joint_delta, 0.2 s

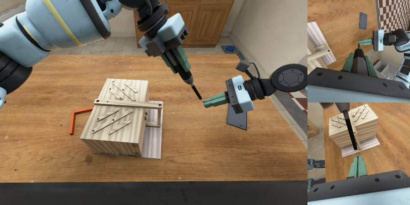R joints 111 70 -97 117 120 -44 133, 454 -194 223, 14 74 -66, 98 -20 -2, 2. L joints 116 15 -75 86 -69 75 39, 478 -79 358, -13 -58 -80, -49 -66 56, 29. Torso joints 437. Base. Camera 173 0 582, 62 0 -78, -1 -100 0

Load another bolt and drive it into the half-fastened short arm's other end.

R500500500501499500501498 L496494497498495493501471
